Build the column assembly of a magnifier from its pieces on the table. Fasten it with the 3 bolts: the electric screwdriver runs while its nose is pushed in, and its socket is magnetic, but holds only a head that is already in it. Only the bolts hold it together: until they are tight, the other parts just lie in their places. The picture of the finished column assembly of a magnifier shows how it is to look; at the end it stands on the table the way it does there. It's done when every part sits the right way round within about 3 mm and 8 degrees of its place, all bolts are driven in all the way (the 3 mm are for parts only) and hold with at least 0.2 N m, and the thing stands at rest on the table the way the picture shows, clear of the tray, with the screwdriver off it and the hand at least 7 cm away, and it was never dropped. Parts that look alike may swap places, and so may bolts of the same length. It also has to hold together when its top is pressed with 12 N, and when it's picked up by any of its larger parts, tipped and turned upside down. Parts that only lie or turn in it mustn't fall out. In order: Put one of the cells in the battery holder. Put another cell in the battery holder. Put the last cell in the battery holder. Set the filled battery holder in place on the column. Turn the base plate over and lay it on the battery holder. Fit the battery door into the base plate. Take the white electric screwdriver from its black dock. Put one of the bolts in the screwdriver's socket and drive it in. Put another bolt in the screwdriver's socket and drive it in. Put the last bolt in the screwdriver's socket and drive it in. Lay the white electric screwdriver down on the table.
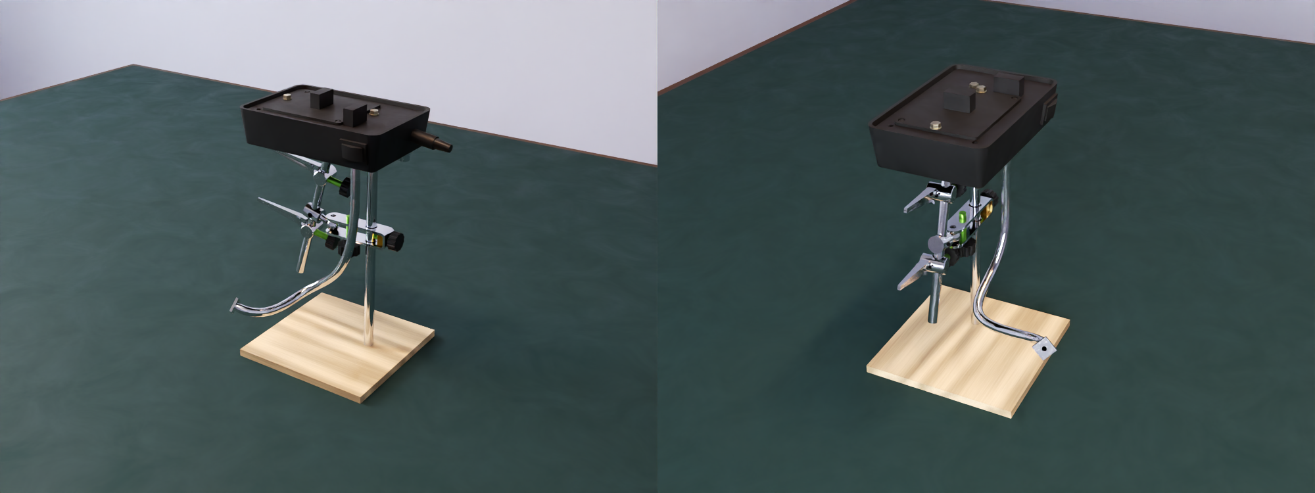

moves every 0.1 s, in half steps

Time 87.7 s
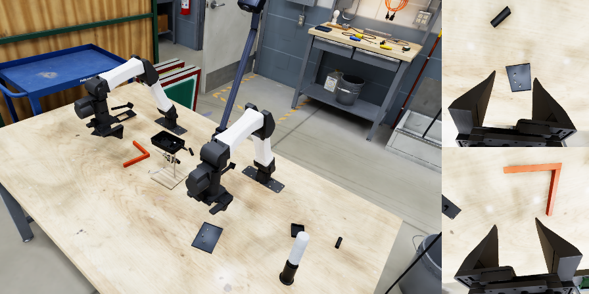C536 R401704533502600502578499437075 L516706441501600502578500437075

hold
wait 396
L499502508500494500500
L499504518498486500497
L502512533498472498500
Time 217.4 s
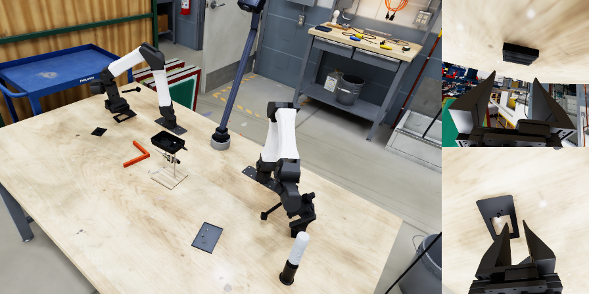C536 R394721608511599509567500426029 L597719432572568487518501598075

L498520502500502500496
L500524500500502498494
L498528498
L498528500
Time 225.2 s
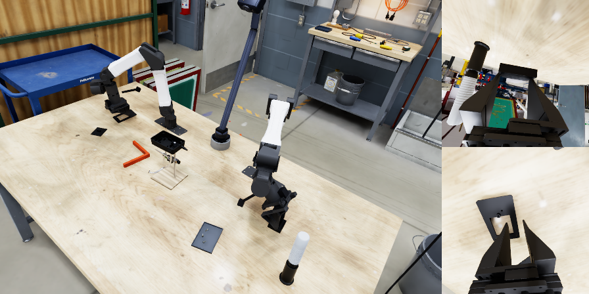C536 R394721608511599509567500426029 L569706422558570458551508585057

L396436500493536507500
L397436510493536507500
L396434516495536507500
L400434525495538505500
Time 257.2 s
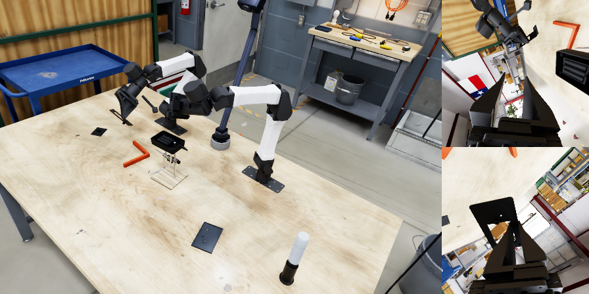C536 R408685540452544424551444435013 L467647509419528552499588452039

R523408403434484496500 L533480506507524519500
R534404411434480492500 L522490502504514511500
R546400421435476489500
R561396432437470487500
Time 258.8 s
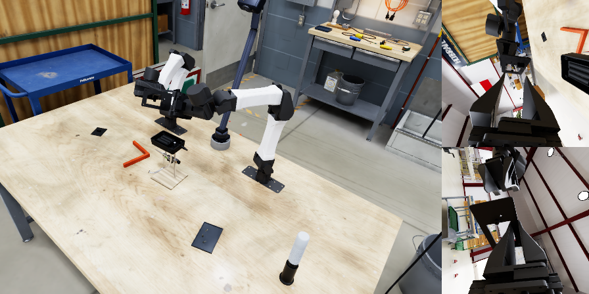C536 R454639523524456413511413547013 L470645509423521560490589455039

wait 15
L500498500
L489508504502500500500
L479518502504498499500
L475526506507500497500
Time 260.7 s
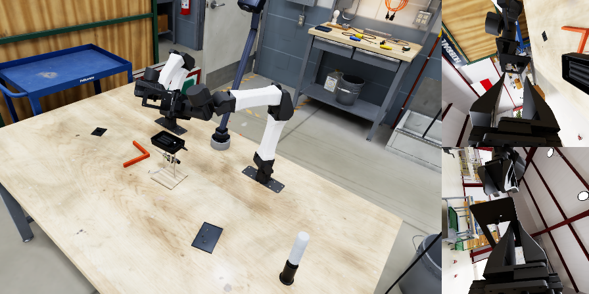C536 R454639523524456413512413547013 L468646510423521560490589456039

L475526506507500497500
L483520505
hold
hold
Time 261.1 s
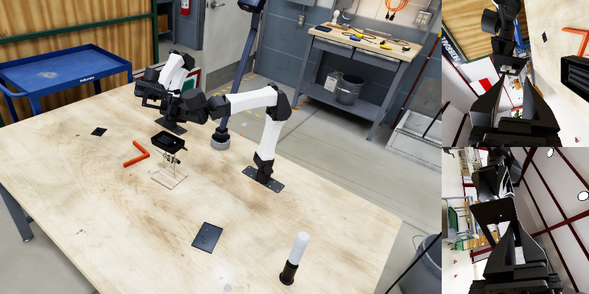C536 R454639523524456413512413547013 L465649511423520560491591459039

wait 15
L496504501
L491506505
L484506509502500500497
L479502515502500502500
L475502516500500502497
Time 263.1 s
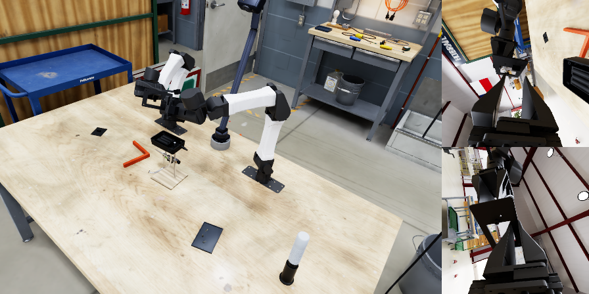C536 R454639523524456413512413547013 L463649512423519561490591459036

L475504516
L478504512500500500500
L484502507
L491500505
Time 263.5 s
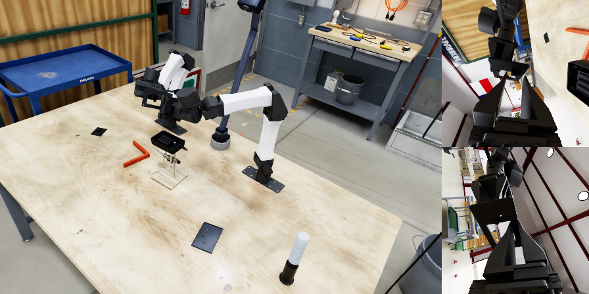C536 R454639523524456413512413547013 L459650515423519561490591459033

hold
hold
hold
hold
hold
L496498501
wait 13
L496498499500498502503
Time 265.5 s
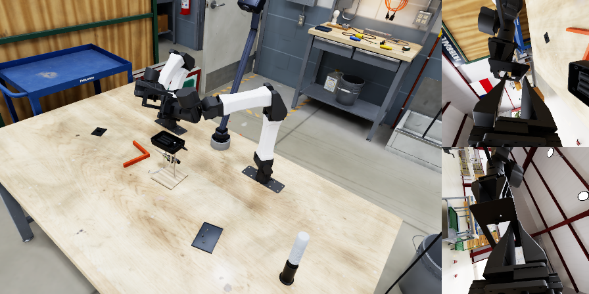C536 R454639523524456413512413547013 L459650515423519561490591459033

L494500501
L495502505500500500493
L495504505
L491504505
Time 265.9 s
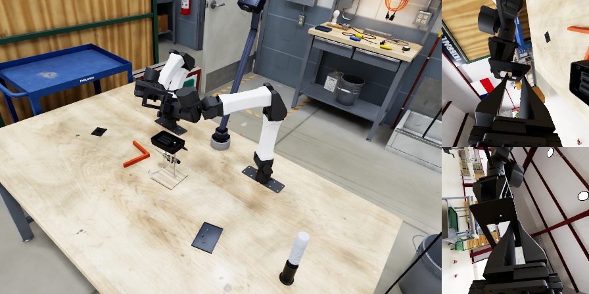C536 R454639523524456413512413547013 L458650516422518560489591459029

L491502505
L491500503
L493498503
hold
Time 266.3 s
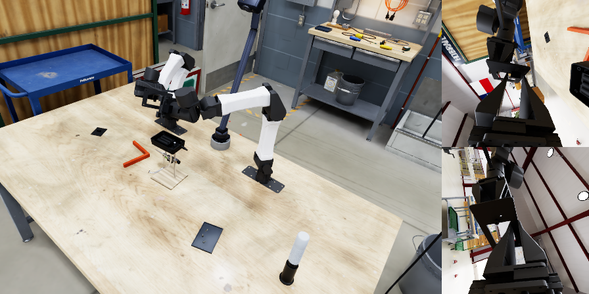C536 R454639523524456413512413547013 L458651516423519560490591459029

hold
L496498501500498500480
hold
hold
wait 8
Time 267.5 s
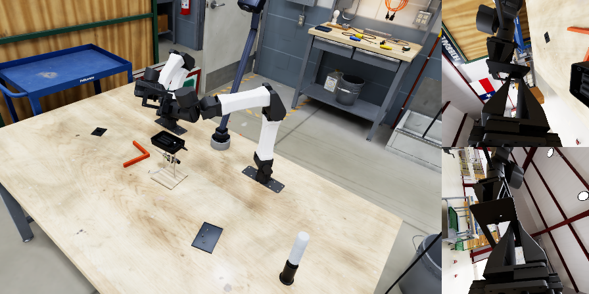C536 R454639523524456413512413547013 L457651516422519560490591459017

R503484509494500501516
R501482508
R501482508491500503512
R500488512
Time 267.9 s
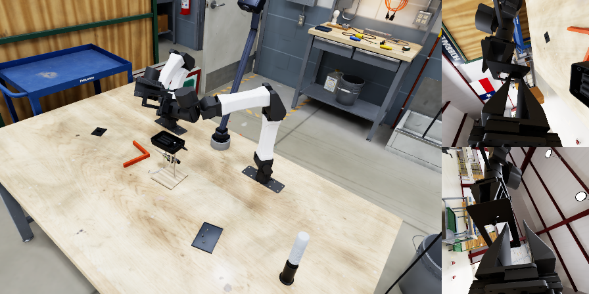C536 R454637524524454414512414549029 L457651516422519560490591459017

R497498518
R493510527
R493516539500500502505
R492522543
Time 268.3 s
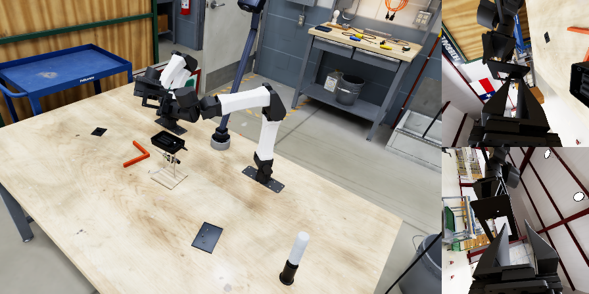C536 R453640530524454414513414550034 L457651516422519560490591459017

R494524544
R494522533502500500500
R497516526
R499510516
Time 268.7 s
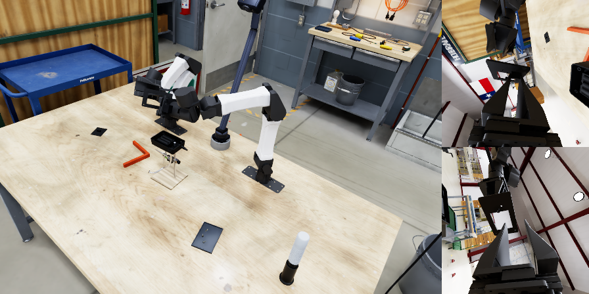C536 R451643536524455414513414549034 L457651516422519560490591459017

hold
hold
hold
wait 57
R489500494502504500500 L500498500500500500500
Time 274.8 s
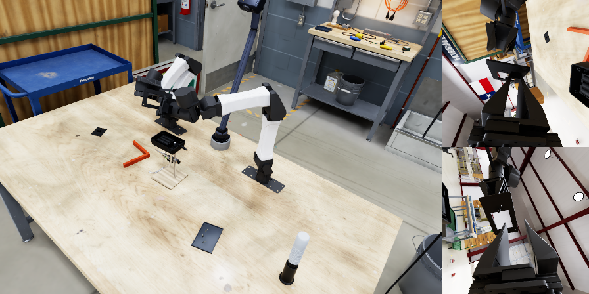C536 R451644536524455414513414549034 L457651516422519560491591459017

R473500483502510498500 L504500503500500498500
R450500471505518495500 L503498505
R431502464507526493503
R410508456512536492500 L499490504
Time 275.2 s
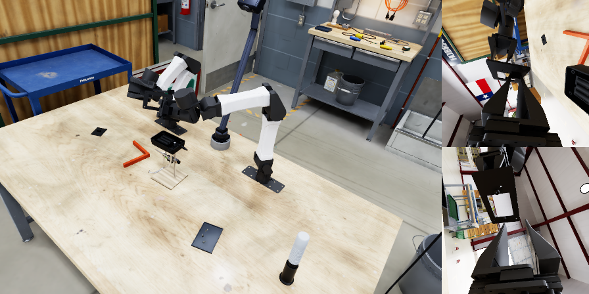C536 R441645530510458410517411543037 L458653516423521560493591460017

R395514453516542491495
R384524455522544492500 L496490497495500507500
R383534463524544492500 L495494493486502508500
R383544471525544494500 L495500493474508510500
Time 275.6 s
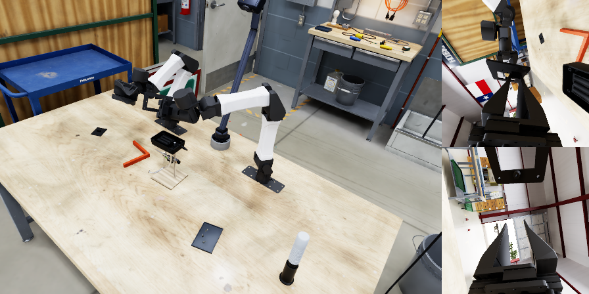C536 R419650522481472406522405524032 L458655515423524559493589454017

R384552478529544495500 L497504491461512511500
R385558486534544494500 L503506482451516514500
R389562495536542494497 L511508482443520514500
R393568508538540494500 L517510475439526514500
